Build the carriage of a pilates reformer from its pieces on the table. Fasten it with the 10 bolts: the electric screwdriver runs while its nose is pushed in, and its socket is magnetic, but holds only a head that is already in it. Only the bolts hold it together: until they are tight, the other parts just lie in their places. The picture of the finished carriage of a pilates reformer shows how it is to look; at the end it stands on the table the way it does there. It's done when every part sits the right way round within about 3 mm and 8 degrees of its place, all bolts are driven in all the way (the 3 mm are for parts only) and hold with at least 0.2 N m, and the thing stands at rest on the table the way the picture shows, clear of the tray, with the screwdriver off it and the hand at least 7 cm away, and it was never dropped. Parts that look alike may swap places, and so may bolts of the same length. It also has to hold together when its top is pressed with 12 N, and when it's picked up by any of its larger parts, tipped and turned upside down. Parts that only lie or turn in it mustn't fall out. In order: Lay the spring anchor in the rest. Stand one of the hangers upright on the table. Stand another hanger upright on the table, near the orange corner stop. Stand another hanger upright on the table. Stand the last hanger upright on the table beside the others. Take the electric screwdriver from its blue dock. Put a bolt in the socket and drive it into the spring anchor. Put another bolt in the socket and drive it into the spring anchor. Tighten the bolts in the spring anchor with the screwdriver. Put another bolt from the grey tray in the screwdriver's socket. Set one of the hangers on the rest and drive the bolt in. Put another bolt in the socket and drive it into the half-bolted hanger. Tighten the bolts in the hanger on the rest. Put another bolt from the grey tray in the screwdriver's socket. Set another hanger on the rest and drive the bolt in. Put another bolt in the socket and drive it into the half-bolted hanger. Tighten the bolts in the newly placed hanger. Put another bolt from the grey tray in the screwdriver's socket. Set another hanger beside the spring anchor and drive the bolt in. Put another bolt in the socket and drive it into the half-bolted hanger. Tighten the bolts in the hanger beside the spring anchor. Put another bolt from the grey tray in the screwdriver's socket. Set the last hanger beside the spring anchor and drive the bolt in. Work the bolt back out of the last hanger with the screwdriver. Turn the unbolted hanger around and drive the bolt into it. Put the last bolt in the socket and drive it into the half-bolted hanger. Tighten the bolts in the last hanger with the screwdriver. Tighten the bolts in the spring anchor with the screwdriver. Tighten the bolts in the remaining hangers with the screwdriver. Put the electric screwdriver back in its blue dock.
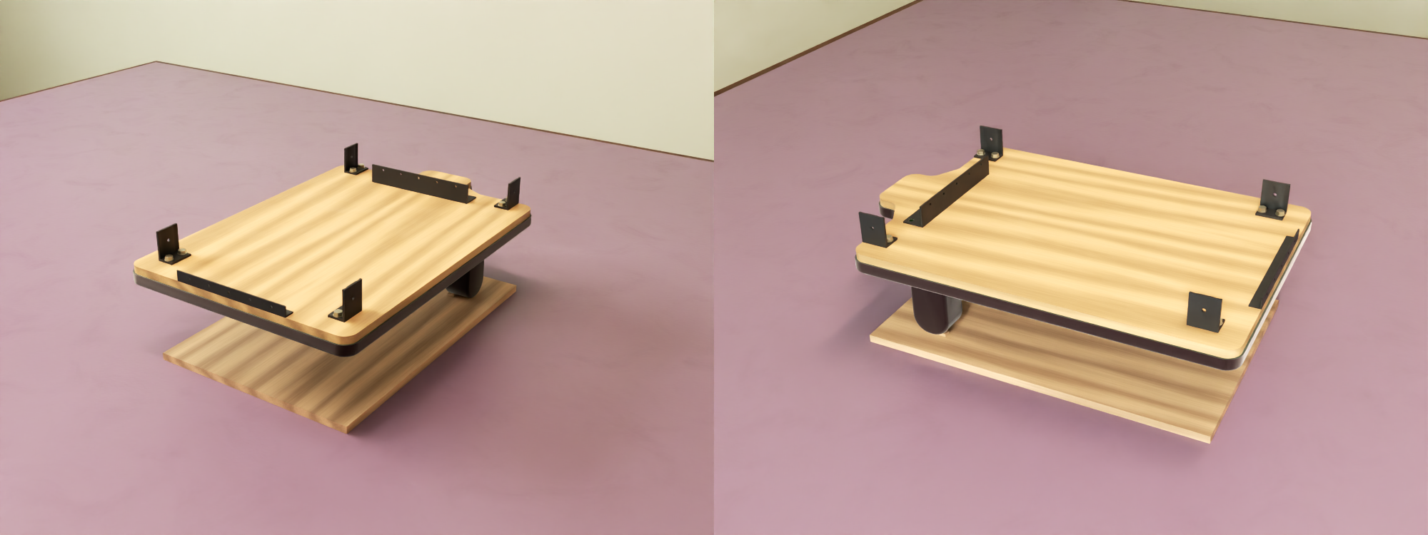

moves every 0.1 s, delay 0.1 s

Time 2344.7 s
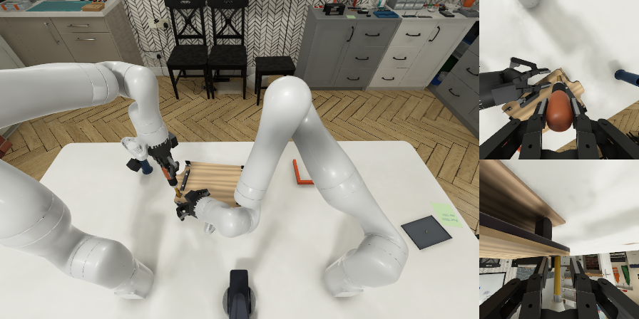C550 R451678347438559552436501423035e526566343 L445643354500600499424500565034e418528289

hold
hold
hold
hold
hold
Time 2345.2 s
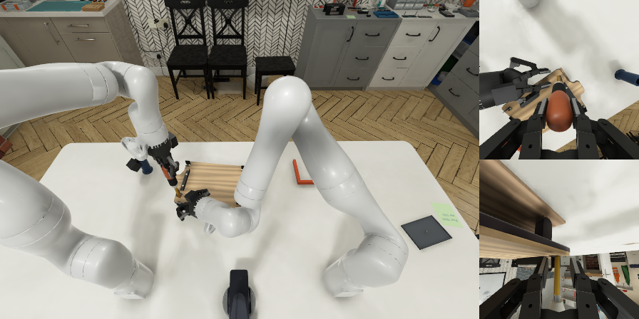C550 R451678347438559552436501423035e526566343 L445643354500600500424500565034e418528289

hold
hold
hold
hold
hold
